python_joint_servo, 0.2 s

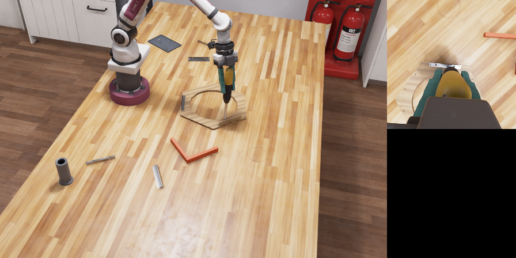R joints 5 23 104 -30 48 43, 431 -84 175, 19 -22 -96, -74 -67 0, 31. Camera 603 -1361 1107, -17 73 -66, 97 25 2
arm.servo_j([0.083, 0.406, 1.819, -0.522, 0.846, 0.743])
arm.gripper.move(0.031)

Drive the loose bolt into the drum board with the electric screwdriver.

arm.servo_j([0.105, 0.413, 1.840, -0.516, 0.809, 0.743])
arm.gripper.move(0.000)
